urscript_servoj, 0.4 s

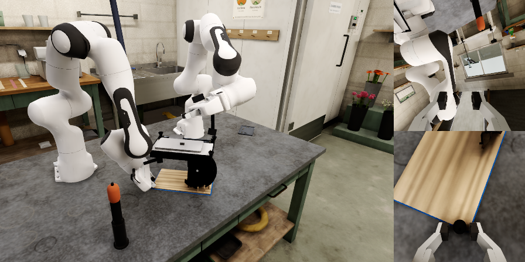R joints 22 19 11 150 145 24 6, 369 -134 28, 27 52 -81, 89 -46 0, 30. L joints 11 12 17 115 79 70 -143, 521 -63 362, -30 -91 -29, 86 -38 33, 37. Camera 1133 -550 649, -69 60 -41, 65 76 2
servoj([0.3860, 0.3295, 0.1946, 2.6261, 2.5249, 0.4252, 0.1008]) # right
rq_move(161) # right
servoj([0.1916, 0.2040, 0.2964, 2.0061, 1.3753, 1.2286, -2.4946]) # left
rq_move(138) # left

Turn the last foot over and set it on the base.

servoj([0.3832, 0.3226, 0.1965, 2.6282, 2.5185, 0.4217, 0.1073]) # right
